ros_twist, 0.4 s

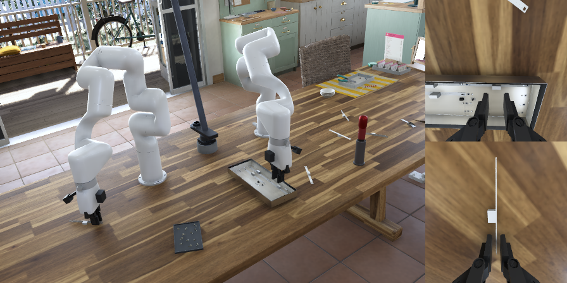R 207 -636 28, 0 0 -100, -72 69 0, 13. L 486 26 73, -3 -2 -100, 100 -6 -3, 24. Camera 1476 -857 920, -76 46 -46, 55 83 -8

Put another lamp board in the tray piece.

right_twist: {linear: {x: 0.000, y: 0.000, z: 0.000}, angular: {x: 0.00, y: 0.00, z: 0.00}}
right_gripper: {position: 0.000}
left_twist: {linear: {x: 0.000, y: 0.001, z: 0.006}, angular: {x: 0.00, y: 0.00, z: 0.00}}
left_gripper: {position: 0.024}
